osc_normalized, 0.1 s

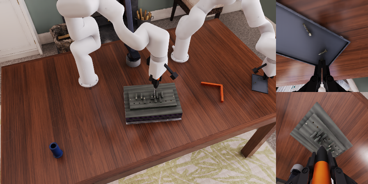R 406 -17 1007, 0 1 -100, 53 -85 -1, 30. L 449 749 791, 3 16 -99, -98 21 1, 2. Camera 1114 -387 1861, -60 23 -77, 35 94 1

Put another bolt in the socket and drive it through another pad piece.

[0.001, 0.001, -0.007, 0.000, 0.000, 0.000, 1.00, 0.000, 0.000, 0.000, 0.000, 0.000, 0.000, 1.00]
